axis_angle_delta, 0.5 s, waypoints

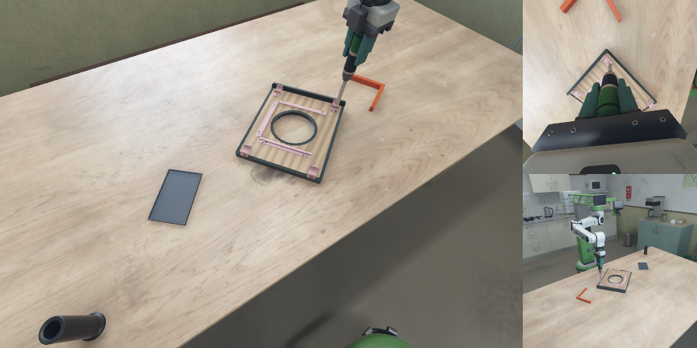R 843 -314 216, 4 -7 -100, -100 -3 -4, 31. Base. Head -31 59. Camera 500 160 552, 44 -27 -86, -52 -85 0

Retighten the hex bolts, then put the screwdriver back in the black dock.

position: -0.1 0.1 -0.6; gripper: 0.0
base: 0.0 0.0 0.0
